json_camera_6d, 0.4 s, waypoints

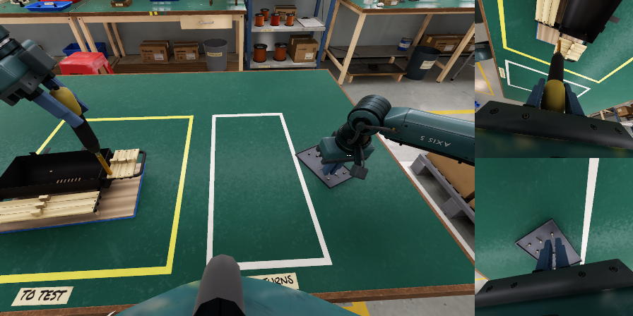R 247 32 617, -3 55 84, -99 9 -10, 8. L -304 -85 435, 43 57 70, -22 -69 69, 35. Base. Camera 492, 0 -71 -71
{"right": {"position": [0.247, 0.032, 0.617], "rotation": [0.131, 0.831, -0.540, -0.991, 0.092, -0.100], "gripper": 0.008}, "left": {"position": [-0.304, -0.085, 0.435], "rotation": [-0.878, 0.448, 0.170, -0.219, -0.691, 0.689], "gripper": 0.035}, "base": [0.000, 0.000, 0.000]}

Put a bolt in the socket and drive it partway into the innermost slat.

{"right": {"position": [0.247, 0.032, 0.616], "rotation": [0.132, 0.831, -0.540, -0.991, 0.092, -0.100], "gripper": 0.009}, "left": {"position": [-0.305, -0.083, 0.435], "rotation": [-0.879, 0.449, 0.161, -0.227, -0.690, 0.687], "gripper": 0.000}, "base": [0.000, 0.000, 0.000]}
